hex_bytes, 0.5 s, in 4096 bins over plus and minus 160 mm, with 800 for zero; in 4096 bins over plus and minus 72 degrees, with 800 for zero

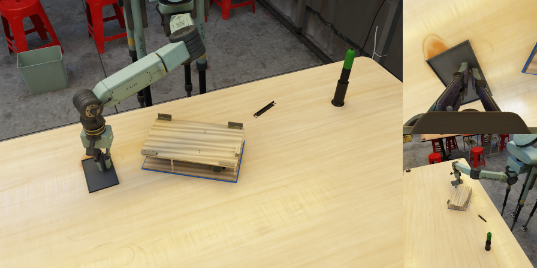R -340 932 868, 0 100 0, 100 0 -5, 6. Base. Camera 1713, -2 68 73, 100 3 0

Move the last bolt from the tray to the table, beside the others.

8AA9CE52C801809830FFF800800800
